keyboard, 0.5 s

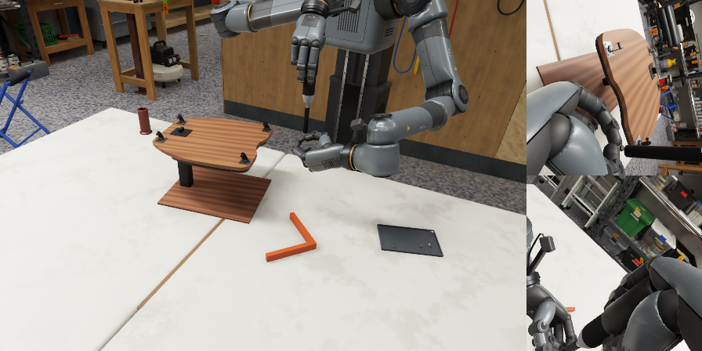R 113 267 856, -4 100 -8, -32 -9 -94, 17, tips 10 30 122, 25 65 124, 6 61 124, -14 43 57. L 114 428 855, -32 -7 94, 80 -55 23, 0, tips 17 -40 107, 24 -51 109, 6 -44 66, -13 -41 59. Base. Camera 1406, 1 54 84, 100 -2 0

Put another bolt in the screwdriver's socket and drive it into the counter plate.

R> f3 s1 x15
